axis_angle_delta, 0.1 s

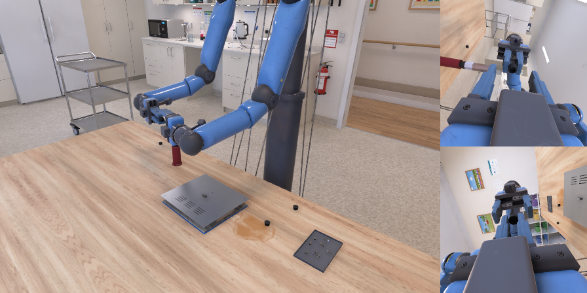R 499 -7 298, -1 100 0, 0 0 -100, 18. L 498 35 300, 0 -100 0, 0 0 100, 64. Base. Camera 844 1015 694, -46 -77 -44, -86 51 0

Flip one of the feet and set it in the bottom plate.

right position: 0.0 0.0 0.0; gripper: 0.0
left position: 0.0 0.0 0.0; rotation: -0.95 -0.32 0.00 0.5; gripper: 2.8
base: 0.0 0.0 0.0
